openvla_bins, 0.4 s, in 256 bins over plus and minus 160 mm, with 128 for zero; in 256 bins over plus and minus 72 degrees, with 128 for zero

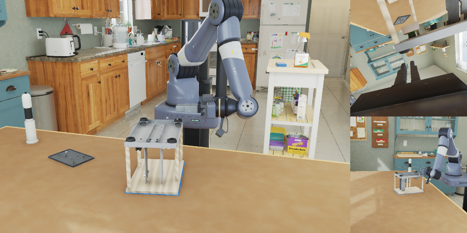R 16 -29 1098, -99 0 13, -12 26 -96, 12. Base. Camera 484, 0 -96 -28

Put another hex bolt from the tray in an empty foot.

74 100 145 114 165 122 40 128 128 128
